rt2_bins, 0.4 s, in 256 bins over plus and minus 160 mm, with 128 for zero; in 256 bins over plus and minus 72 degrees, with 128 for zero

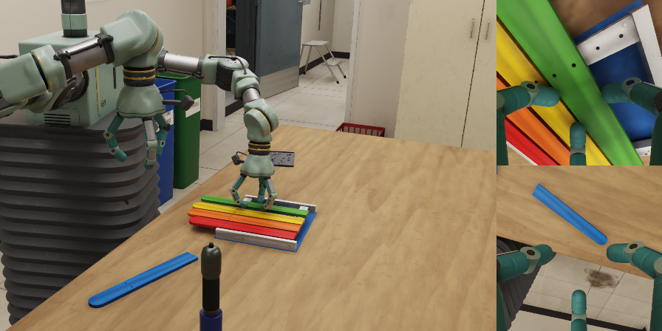R 330 -432 1049, 0 1 -100, -45 -89 -1, 64, tips 0 -39 142, 35 20 142, -35 20 142. L 518 -45 788, -2 -14 -99, 19 97 -15, 46, tips 0 33 135, 25 -16 134, -25 -16 134. Base. Camera 656 -1467 1421, -11 94 -34, 99 12 2

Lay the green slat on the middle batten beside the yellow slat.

0 128 128 128 128 128 128 140 128 128 128 128 128 128 128 128 128 127 128 125 128 128 128 199 128 128 128 128 128 128 128 128 128 128 128 128
